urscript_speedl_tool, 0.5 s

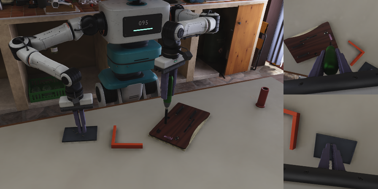R -245 731 905, 6 100 1, -99 7 -15, 7. L 114 546 906, 0 100 0, -71 0 -70, 32. Base. Camera 774, 1 52 85, 100 -2 0

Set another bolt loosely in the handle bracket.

speedl(in_tool([0.001, -0.014, -0.007, 0.06, -0.02, 1.64]), a=5) # right
rq_move(238) # right
speedl(in_tool([0.000, 0.000, 0.000, 0.00, 0.00, 0.00]), a=5) # left
rq_move(254) # left
set_base([0.000, 0.000, 0.000])
